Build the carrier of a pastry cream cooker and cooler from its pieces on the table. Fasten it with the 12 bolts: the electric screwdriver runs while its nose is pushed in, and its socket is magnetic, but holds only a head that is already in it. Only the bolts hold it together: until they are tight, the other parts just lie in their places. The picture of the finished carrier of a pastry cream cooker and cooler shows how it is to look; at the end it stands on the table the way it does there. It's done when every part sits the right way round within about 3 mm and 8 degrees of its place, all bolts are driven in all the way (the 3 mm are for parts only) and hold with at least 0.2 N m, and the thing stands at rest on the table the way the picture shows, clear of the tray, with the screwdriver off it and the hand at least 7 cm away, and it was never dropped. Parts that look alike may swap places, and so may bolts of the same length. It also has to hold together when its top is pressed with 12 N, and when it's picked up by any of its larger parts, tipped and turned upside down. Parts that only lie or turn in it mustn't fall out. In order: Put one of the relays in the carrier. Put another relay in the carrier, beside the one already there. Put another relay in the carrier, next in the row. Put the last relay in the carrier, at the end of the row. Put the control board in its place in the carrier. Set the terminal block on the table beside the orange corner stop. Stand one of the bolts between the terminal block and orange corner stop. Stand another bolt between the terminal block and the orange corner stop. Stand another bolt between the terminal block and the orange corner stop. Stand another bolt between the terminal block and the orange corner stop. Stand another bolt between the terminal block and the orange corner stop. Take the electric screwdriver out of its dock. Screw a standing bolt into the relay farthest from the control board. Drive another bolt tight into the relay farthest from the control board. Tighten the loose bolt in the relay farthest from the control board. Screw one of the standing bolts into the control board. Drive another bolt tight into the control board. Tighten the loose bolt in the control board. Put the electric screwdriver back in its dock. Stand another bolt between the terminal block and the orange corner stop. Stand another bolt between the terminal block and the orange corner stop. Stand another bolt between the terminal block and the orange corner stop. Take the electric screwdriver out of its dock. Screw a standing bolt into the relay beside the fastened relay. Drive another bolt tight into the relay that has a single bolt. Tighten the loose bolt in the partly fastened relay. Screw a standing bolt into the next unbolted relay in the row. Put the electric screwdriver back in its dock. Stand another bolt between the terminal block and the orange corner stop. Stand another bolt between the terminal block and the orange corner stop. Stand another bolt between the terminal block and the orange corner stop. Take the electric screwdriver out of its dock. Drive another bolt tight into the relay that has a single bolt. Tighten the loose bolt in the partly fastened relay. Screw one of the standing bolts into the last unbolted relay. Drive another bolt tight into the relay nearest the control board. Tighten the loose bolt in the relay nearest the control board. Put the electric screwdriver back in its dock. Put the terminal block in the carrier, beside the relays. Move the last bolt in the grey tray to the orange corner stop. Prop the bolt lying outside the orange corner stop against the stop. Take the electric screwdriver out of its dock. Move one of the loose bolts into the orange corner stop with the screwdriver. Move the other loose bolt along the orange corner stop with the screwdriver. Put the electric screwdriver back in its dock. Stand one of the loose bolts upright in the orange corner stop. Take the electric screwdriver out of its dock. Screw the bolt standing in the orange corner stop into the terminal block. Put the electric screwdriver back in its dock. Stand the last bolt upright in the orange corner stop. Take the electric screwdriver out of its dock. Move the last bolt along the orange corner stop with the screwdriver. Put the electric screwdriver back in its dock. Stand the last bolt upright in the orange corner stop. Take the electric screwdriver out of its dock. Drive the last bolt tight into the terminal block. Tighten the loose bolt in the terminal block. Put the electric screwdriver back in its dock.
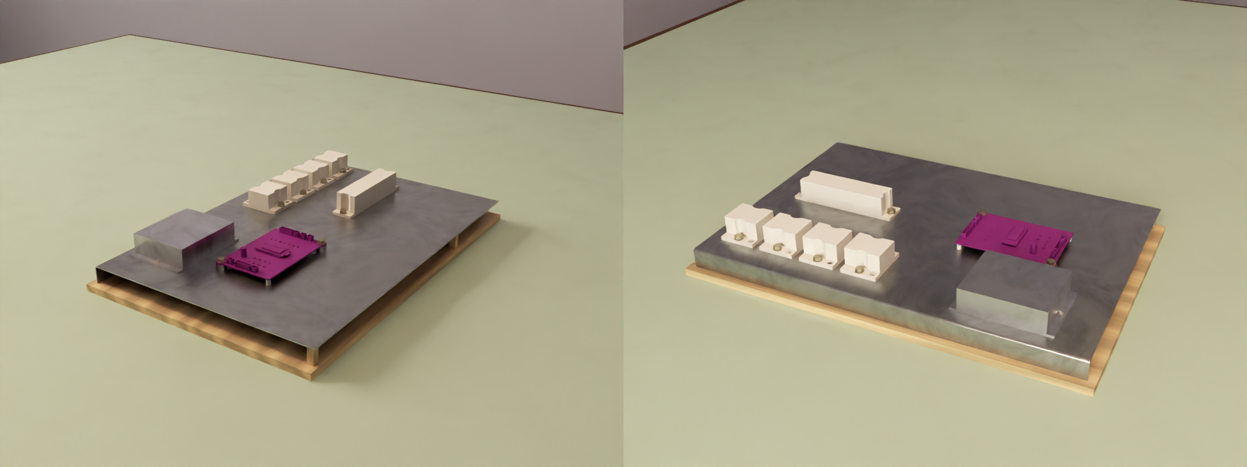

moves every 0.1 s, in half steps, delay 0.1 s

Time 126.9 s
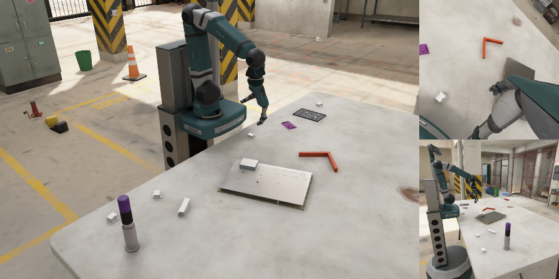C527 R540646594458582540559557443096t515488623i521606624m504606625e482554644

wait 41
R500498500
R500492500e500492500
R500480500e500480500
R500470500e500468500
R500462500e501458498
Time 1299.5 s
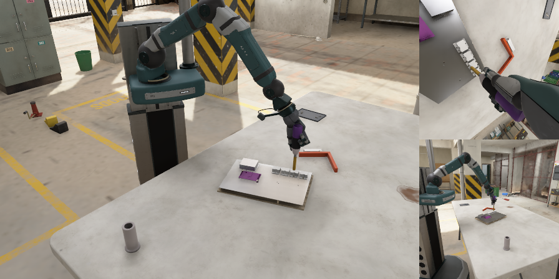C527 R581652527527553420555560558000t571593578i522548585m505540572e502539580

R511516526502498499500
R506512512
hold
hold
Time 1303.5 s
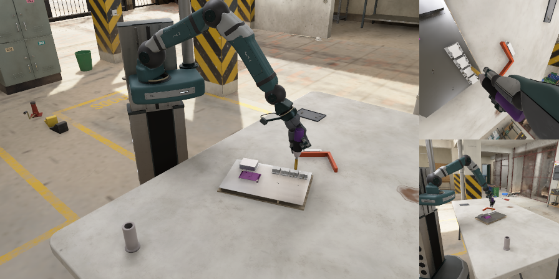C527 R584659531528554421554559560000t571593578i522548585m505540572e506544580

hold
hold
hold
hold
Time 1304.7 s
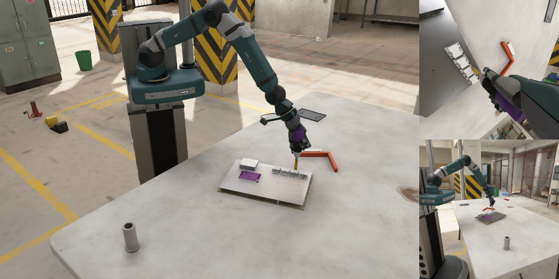C527 R584659531528554421554559560000t571593578i522548585m505540572e506544580

hold
hold
hold
R499508498
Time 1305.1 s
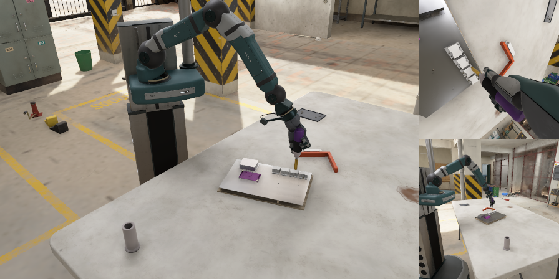C527 R584659531528554421554559560000t571593578i522548585m505540572e506544580

R500510500
Ri500498494
hold
hold
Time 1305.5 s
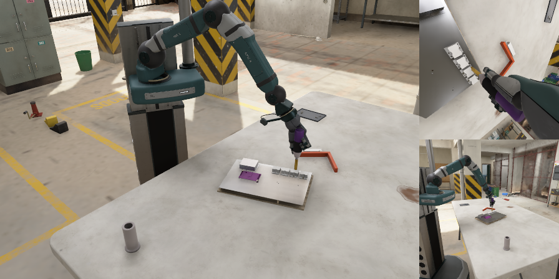C527 R584660531528554421554559560000t571593578i522547585m505540572e506544580

hold
hold
hold
Ri500498493
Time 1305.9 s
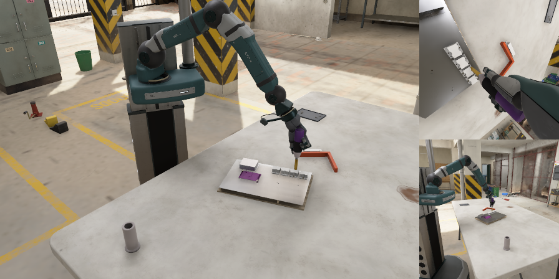C527 R584660531528554421554559560000t571592578i522547585m505540572e506544580

hold
hold
hold
hold
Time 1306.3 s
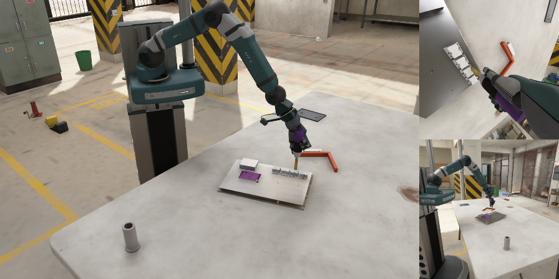C527 R584660531528554421554559560000t571592578i522547585m505540572e506544580

hold
hold
hold
hold
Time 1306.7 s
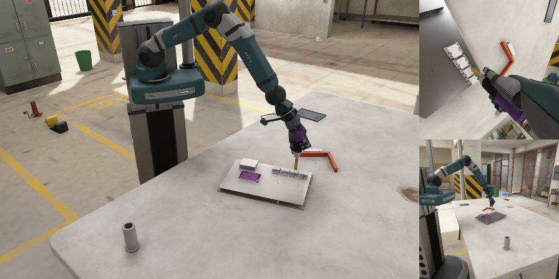C527 R584660531528554421554559560000t571592578i522547585m505540572e506544580

hold
hold
hold
hold
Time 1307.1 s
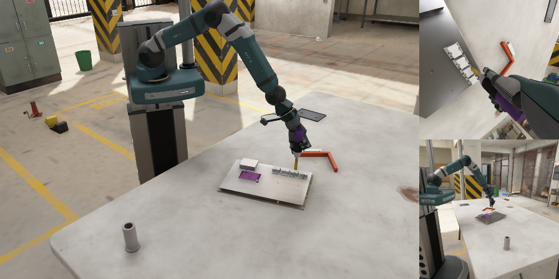C527 R584660531528554421554559560000t571592578i522547585m505540572e506544580

hold
hold
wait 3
R498502501
R499494503
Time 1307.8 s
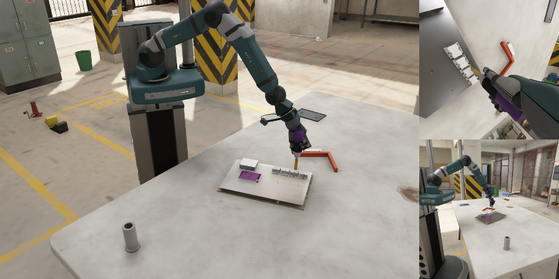C527 R584660531528554421554559560000t571592578i522547585m505540572e506544580

R500488504500498500500
R502482504
R502472504
R498470505
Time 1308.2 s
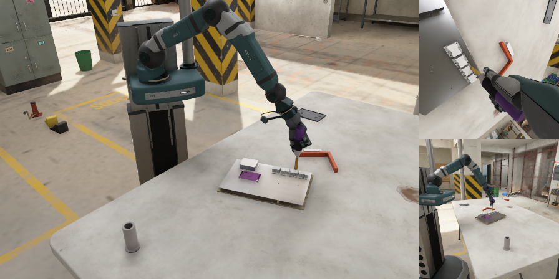C527 R584656532529554421554560560000t571593578i522547585m505540572e505542581

R500476504
R502480504
R501488502
R501492502
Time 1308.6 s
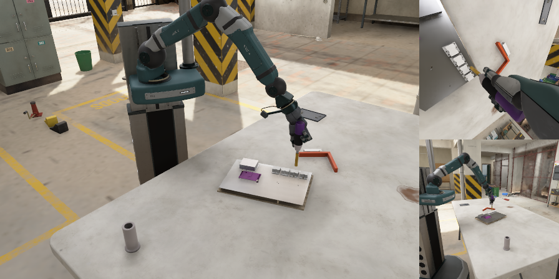C527 R584652532529554421554559560000t571593578i522547585m505540572e503539582

hold
hold
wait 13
R504498507
R518494522502496499500
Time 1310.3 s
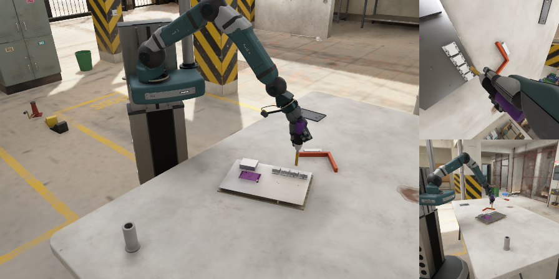C527 R585652532529554421554559560000t571593578i522547585m505540572e503539582

R534492543502492499500
R545494562500488500500
R551496577500484500500
R551496582502484499500
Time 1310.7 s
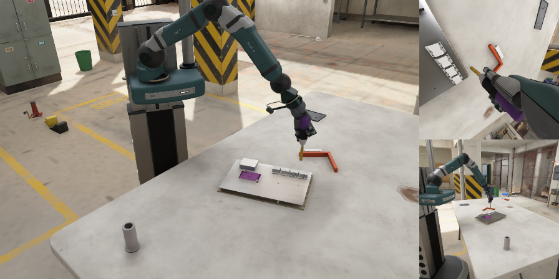C527 R594651544536553424549559564000t571593578i522547585m505540572e506540587

R550496584502484499500
R551496586503484501500
R549496587502484499500
R548500588502484499500
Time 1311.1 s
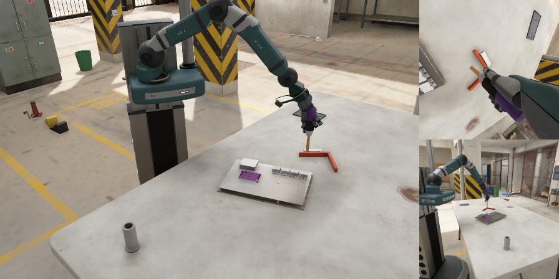C527 R605650562545554428541559570000t571593578i522547585m505540572e510542595

R544508585502486499500
R539524581502486499500
R532540571501488502500
R522546552501492502500
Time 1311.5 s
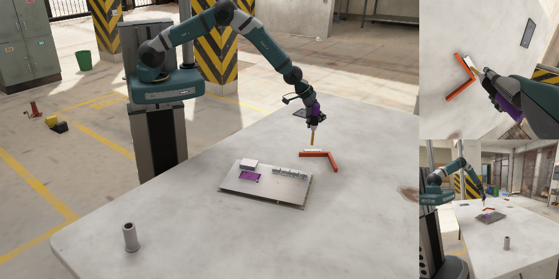C527 R613654576551554433535559573000t571593578i522547585m505540572e514547600

R512542532502496499500
R504532516
R500522504
R499510503
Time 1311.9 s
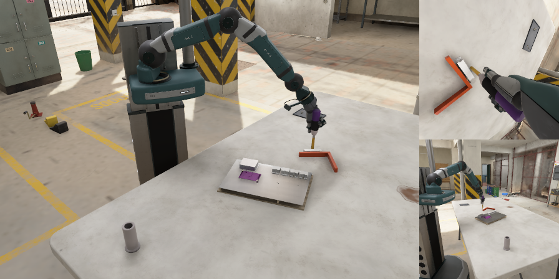C527 R616663581553554434533558574000t571593578i522547585m505540572e518555603

hold
hold
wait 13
R500498500
R501498497
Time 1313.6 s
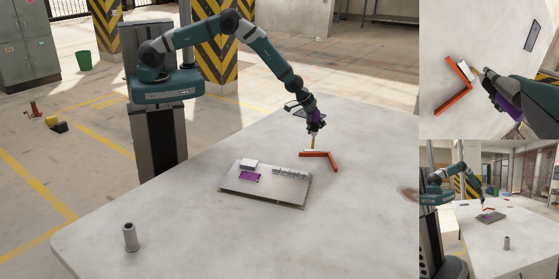C527 R616664581553554434533558574000t571593578i522547585m505540572e518555603

R500498496
R498498496
R499498498
hold
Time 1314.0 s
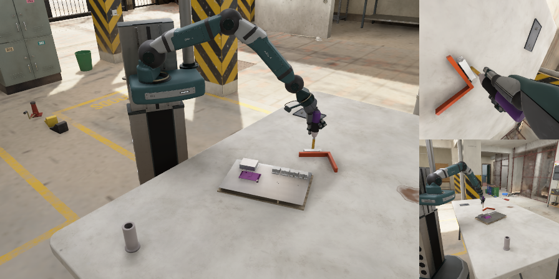C527 R616664580553554434533559574000t571593578i522547585m505540572e518556603

R499498503501500502500
R499498503
hold
hold
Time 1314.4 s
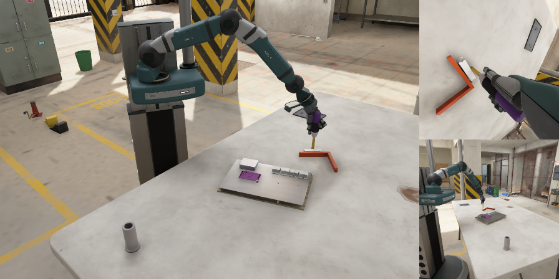C527 R616664580552554434533559574000t571593578i522547585m505540572e518556602

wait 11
R498498505
R499498507
R500498509
R499494507
R498490505500498500500
